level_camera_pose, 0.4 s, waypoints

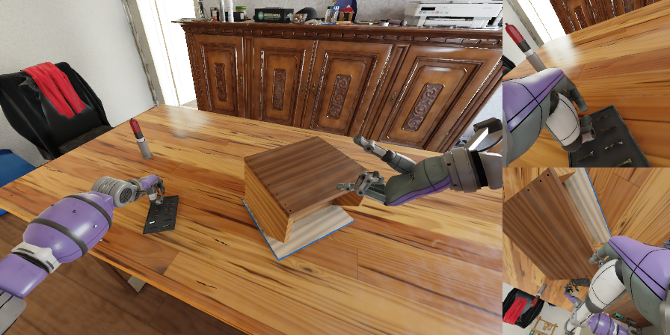R 197 249 305, -84 1 54, 0 100 -1, 72, tips 15 -12 123, 15 105 124, 6 44 75, -10 41 66. L -321 541 490, 19 97 17, 18 14 -97, 2, tips 18 -34 107, 18 -59 108, 6 -43 74, -10 -40 66. Base. Head 7 39. Camera 564, 0 64 77, 100 0 0
R549562326416501554500600499072t500500500i500500500m500500500r500500500 L420635372519597517518514403002t500500500i500500500m500500500r500500500 B500500500 E500500

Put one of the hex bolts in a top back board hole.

Ri501501500 L423638373520597516511514402002
